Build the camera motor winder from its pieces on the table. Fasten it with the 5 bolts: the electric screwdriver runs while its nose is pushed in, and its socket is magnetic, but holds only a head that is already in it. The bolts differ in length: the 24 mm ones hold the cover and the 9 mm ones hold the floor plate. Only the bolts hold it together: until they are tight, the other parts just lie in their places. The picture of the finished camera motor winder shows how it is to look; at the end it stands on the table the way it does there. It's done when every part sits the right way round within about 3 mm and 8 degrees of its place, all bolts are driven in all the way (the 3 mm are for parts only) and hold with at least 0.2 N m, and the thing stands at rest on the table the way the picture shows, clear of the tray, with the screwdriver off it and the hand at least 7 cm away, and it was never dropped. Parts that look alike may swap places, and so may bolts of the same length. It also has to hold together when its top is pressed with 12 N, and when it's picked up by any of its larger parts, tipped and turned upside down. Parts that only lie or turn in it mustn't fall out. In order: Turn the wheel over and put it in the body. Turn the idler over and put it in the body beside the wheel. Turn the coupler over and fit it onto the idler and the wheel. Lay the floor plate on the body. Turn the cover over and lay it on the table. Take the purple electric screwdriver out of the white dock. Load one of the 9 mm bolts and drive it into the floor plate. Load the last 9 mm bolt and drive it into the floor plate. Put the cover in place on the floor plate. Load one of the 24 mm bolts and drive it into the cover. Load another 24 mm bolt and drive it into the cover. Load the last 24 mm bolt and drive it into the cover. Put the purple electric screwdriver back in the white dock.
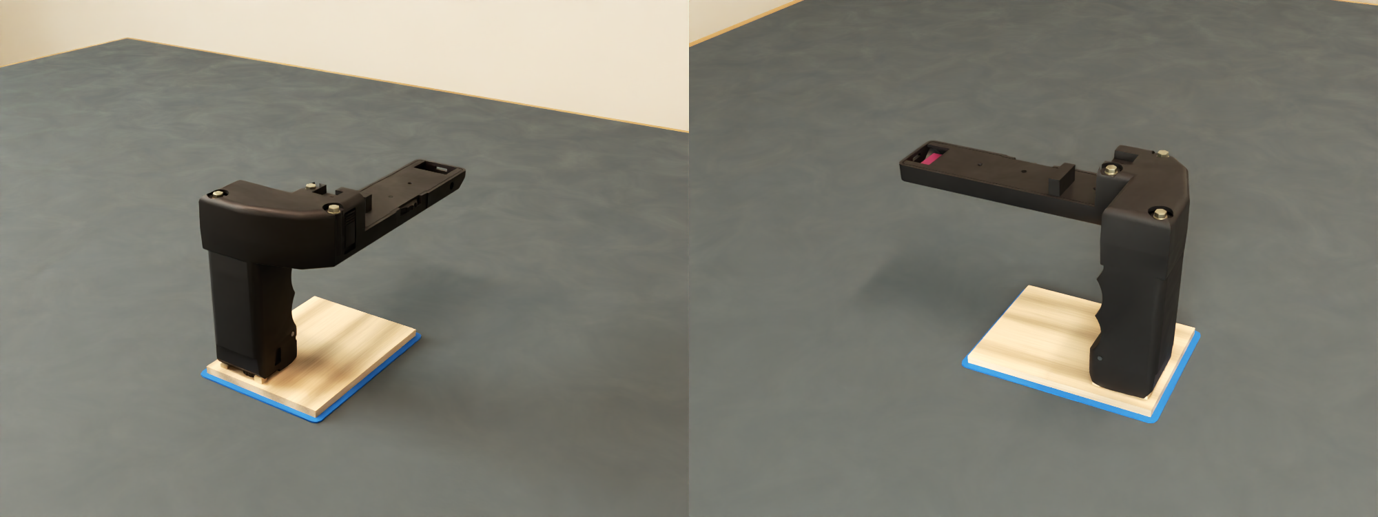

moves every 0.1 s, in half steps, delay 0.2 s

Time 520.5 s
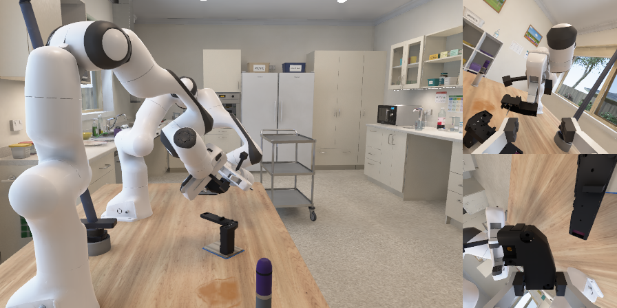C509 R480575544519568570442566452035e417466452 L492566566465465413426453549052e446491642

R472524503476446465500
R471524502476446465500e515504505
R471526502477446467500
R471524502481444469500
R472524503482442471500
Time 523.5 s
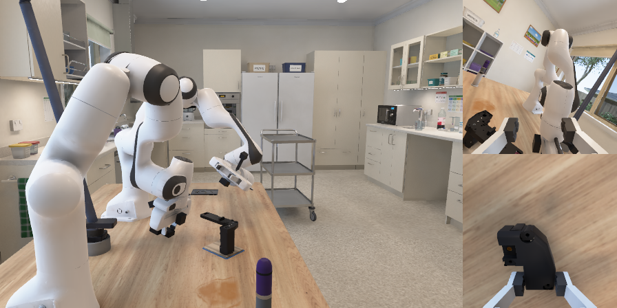C509 R441621546477597511546501589035e443484469 L492566566465465413426453549052e446491642

R500506500
hold
hold
hold
hold
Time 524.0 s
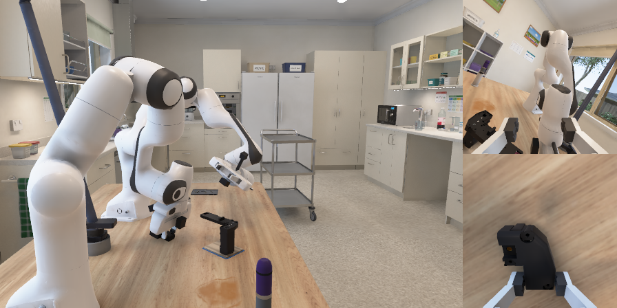C509 R441624546477597511546501589035e444486471 L492566566465465413426453549052e446491642

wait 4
R500502500500498500515
hold
hold
hold
R500498500
R503492501
R504484500
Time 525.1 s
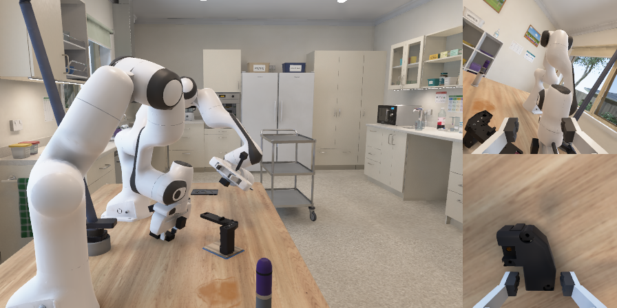C509 R441624546477597511545501589050e444486471 L492566566465465413426453549052e446491642

R508474498
R508468498
R506472499
R506480499
R503490498
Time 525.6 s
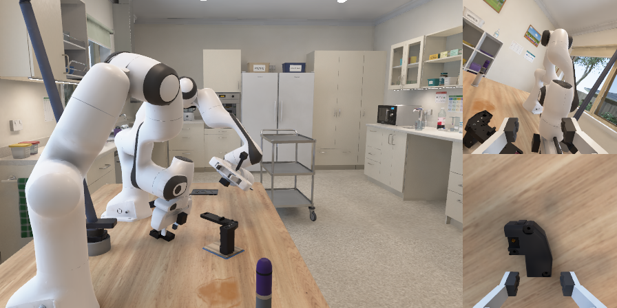C509 R442619546477597511545500589050e442483468 L492566566465465413426453549052e446491642

hold
R500500500
hold
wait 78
R500496500
R500492500
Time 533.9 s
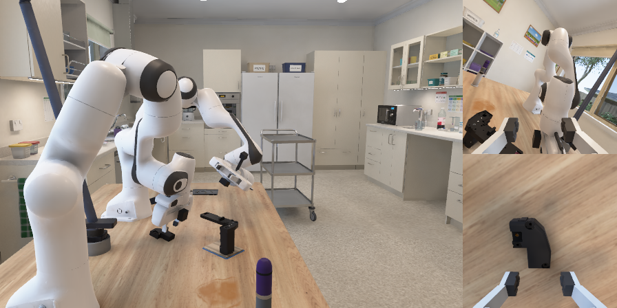C509 R443617545477597511545501589050e441481466 L492566566465465413426453549052e446491642

R502480499500504500500e481486493
R506468499498508501500
R511454491496516500500
R516448476493524500510
R525448457491528501500
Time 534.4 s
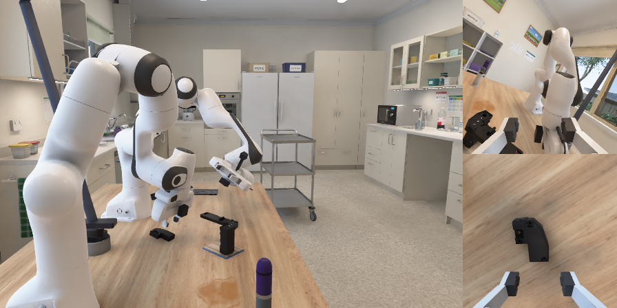C509 R444611545477597511549501587050e438478464 L492566566465465413426453549052e446491642

R535456439491530501500
R541466421491532501500
R540474412491532501500
R542474408490532499500
R543470410490532499500
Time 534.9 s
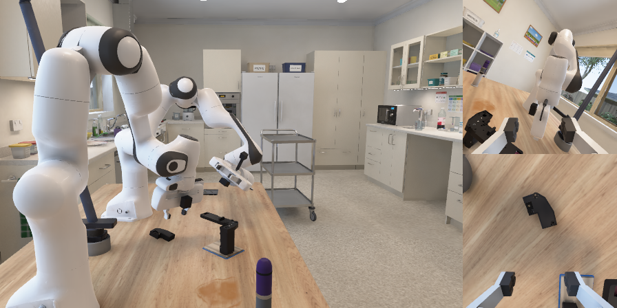C509 R452599530481598511571507570060e423468454 L492566566465465413426453549052e446491642

R543468410491534501500
R542468408491534501500
R543468410490532499500
R543468410490532499500
R543470410490532499500
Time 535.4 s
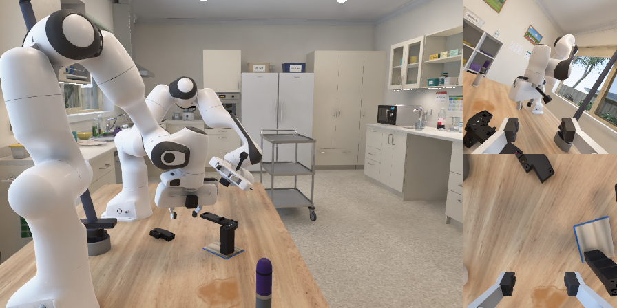C509 R463591506484598509589510545060e402464449 L492566566465465413426453549052e446491642

R543472410492534498500
R543472410493534500500
R543470410493534500500
R543470410492532498500
R545470409492532498500
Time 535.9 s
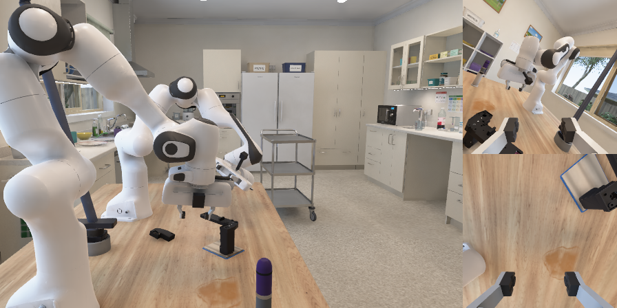C509 R474584483487599508598512515060e390464447 L492566566465465413426453549052e446491642

R544470407492534498500
R545468405492534498500
R543470406494534499500e506500510
R542472408494534499500
R542474411493534497500
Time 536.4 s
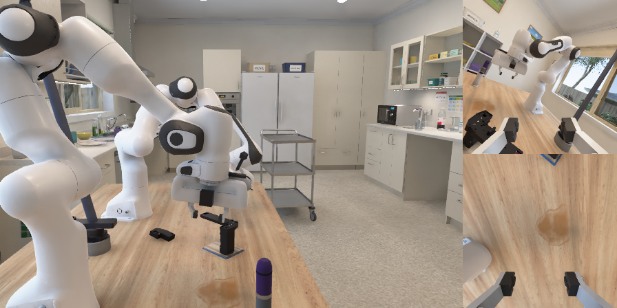C509 R486575458491599505598510484060e387465447 L492566566465465413426453549052e446491642

R542476411493532497500
R542474408493532497500
R542474408493534497500
R543474410496534498500
R543474410496534498500
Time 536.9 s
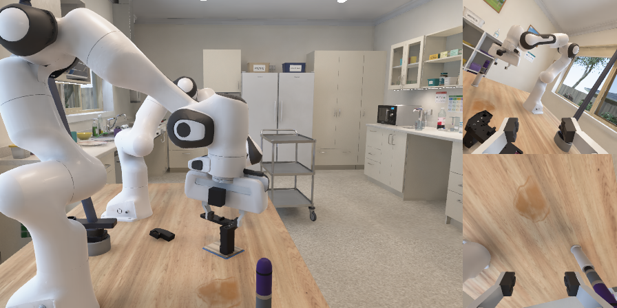C509 R497568435494600503589507455060e393464447 L492566566465465413426453549052e446491642

R541474407495534496500
R539474408495532496500
R541472409496532498500
R542472411496532498500
R537482423497528495500
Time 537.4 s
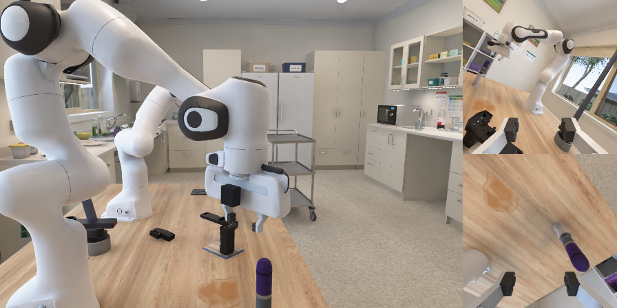C509 R508561410498600502571503429060e402463442 L492566566465465413426453549052e446491642

R531500439498522497500
R520522464499514498500
R510540482
R502540496499502498500
R500530500
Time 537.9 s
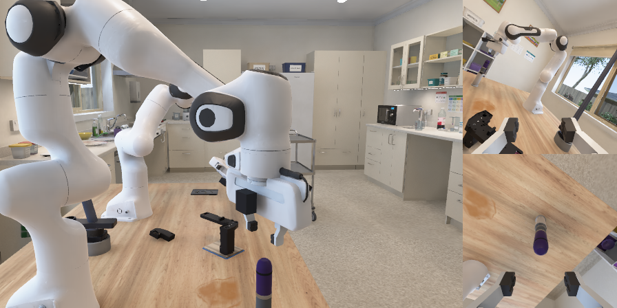C509 R516561394500600501554501416060e412464434 L492566566465465413426453549052e446491642

R499514503
R498508501
R500502500
R500500500
hold
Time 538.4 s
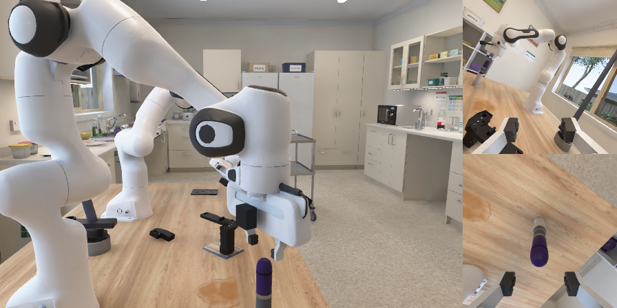C509 R516566394500600500554500416060e415464432 L492566566465465413426453549052e446491642

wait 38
R500504500
R500510500
R500520500
R501532502
R501542502
R498542501498500501500
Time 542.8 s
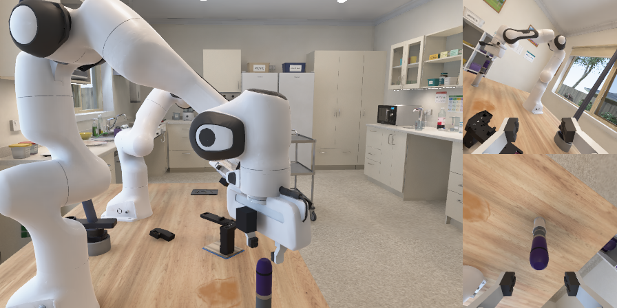C509 R516568394500600500554500416060e416464431 L492566566465465413426453549052e446491642

R498538501
R500532500
R500526500
R502518499
R500510500
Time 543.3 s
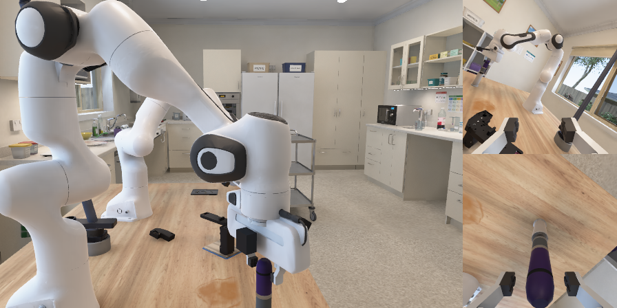C509 R516579395499600500554500416060e421466427 L492566566465465413426453549052e446491642

R500504500
hold
R500500500500500500460
R500500500500500500460
R500500500500500500460
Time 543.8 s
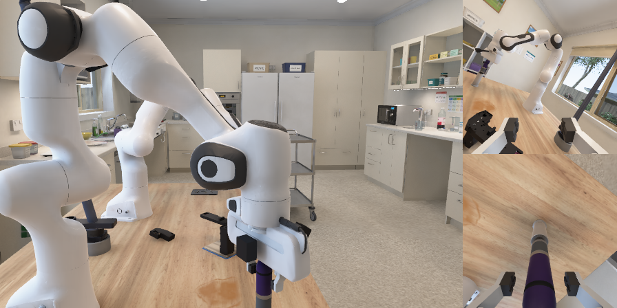C509 R516581395500600500554500416060e422466426 L492566566465465413426453549052e446491642

R500500500500500500460
R500500500500500500470
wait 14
R500498500
R502496499
R502488499
R502478499
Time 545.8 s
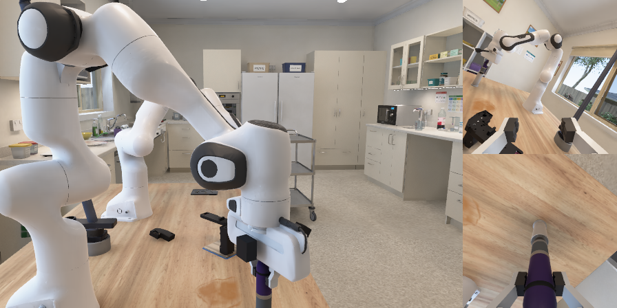C509 R516581395500600500554500416030e422466426 L492566566465465413426453549052e446491642

R503466501
R501456502
R500446500
R499438498
R499434498
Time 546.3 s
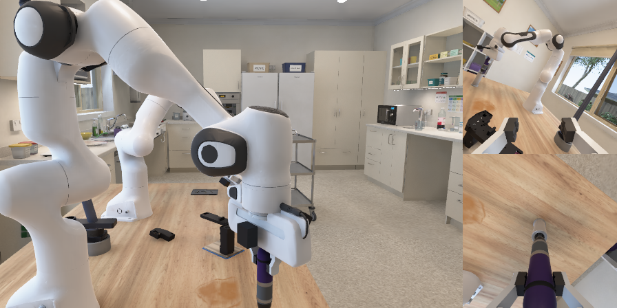C509 R516573395500600500554500416030e419465429 L492566566465465413426453549052e446491642

R500432500
R501434502
R500436500
R500444500e485498518
R500460500
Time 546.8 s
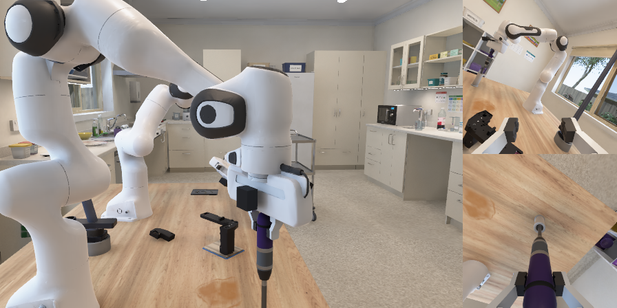C509 R516556395500600500554500416030e412464434 L492566566465465413426453549052e446491642

R498476501
hold
R500496500
hold
hold
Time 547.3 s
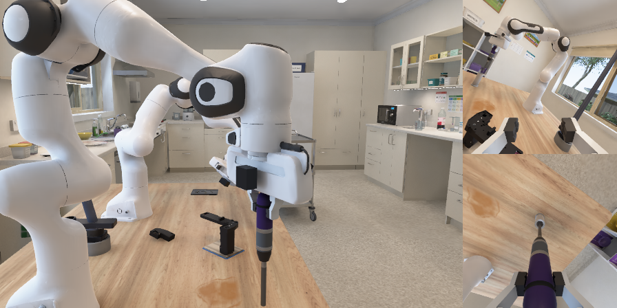C509 R516549395500600500554500416030e409463437 L492566566465465413426453549052e446491642

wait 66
L500500500500500500492
L499502510502498496500
L496508524508498490500
L491518550515496482500
L486526572521496473500
L484530589526496465500
L479532592528498462492
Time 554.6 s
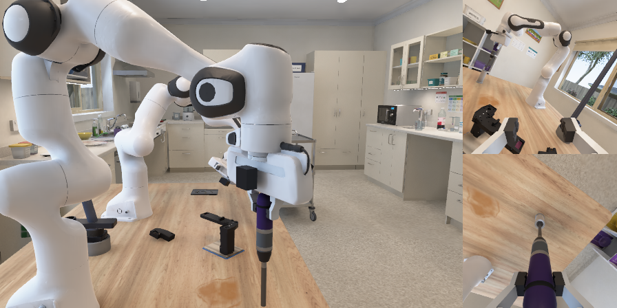C509 R516549395500600500554500416030e409463437 L491568571464473411422456545052e443488642

R500492500500502500500 L479534595530500461500
R503482501500504500500 L477536596530502461492
R503466505500508500500 L478536598530506461500
R500456512500514500500 L477534596531506462492
R499454533500516500500 L477532596531508462500
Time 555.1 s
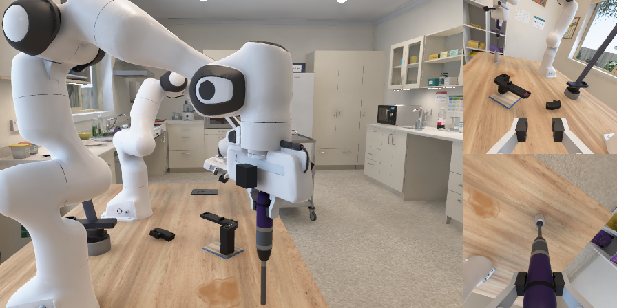C509 R516548394500600500553500415030e409463437 L486577596464508407409476534028e432479641

R499464559500518500500 L480532597531510462492
R500478584500518500500 L483532598531512462500
R499490597500518500500 L483532595532512464500
R496496604500516500500 L481532596533514466500
R495494606500518500500e478504532 L481530599533516466500
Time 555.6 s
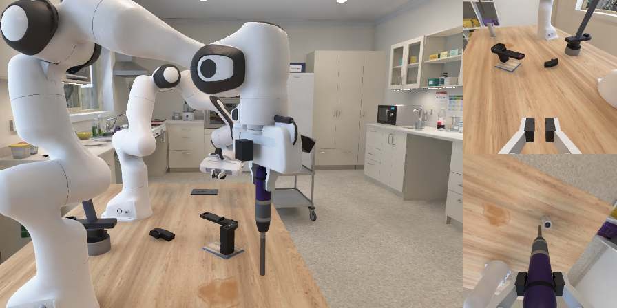C509 R516538406500600500539500408030e404463442 L480586622467544416407499536012e423473638

R495492606501518502500 L480530601531518467500
R496494604501518502500 L481532603532518468503
R496494604500516500500 L480532601535520469500
R495494606500516500500 L480530601536522471500
R494492609500518500500e489504521 L479530604535522474495
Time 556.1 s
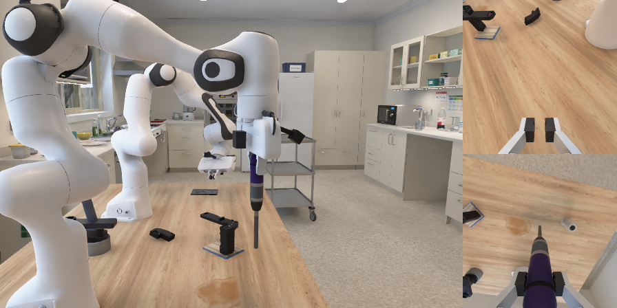C509 R515537434499600500522500403030e398464449 L475594648475573437415515551012e417470636

R495490611502518499500 L481530606535522474500
R495488611502516499500 L483530602536522475500
R494490609500516500500 L484528599537524477500
R496492608500518500500 L483530598537524477500
R496494608502518499500e514502508 L483532598537524480500e497510533
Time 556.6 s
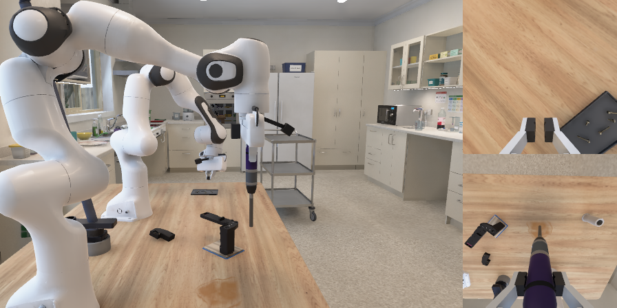C509 R513535464500600500505500400030e395465453 L470602675487593467432516572010e414470637

R496496608503518501500 L485538582533520485500
R494494609500516500500 L489544558526516489500
R494494609500516500500 L494550532516510492500
R494494609502518499500 L497556514
R497494603503518501500 L499548503
